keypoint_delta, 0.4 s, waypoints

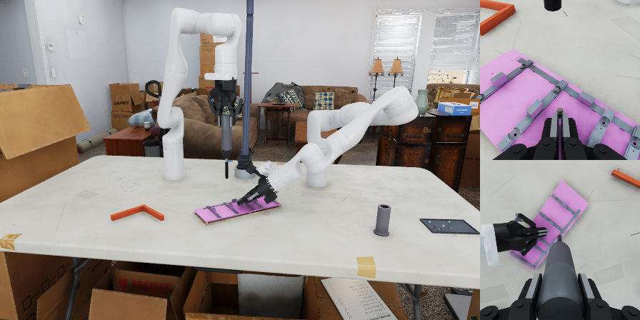R -48 205 1212, 0 100 1, -92 0 39, 37. L 11 499 1193, -74 60 31, 39 0 92, 2. Camera 542, 0 28 96, 100 0 0

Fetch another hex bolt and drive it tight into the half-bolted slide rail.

R535479495465501515533501486 L512484494470443509473443517
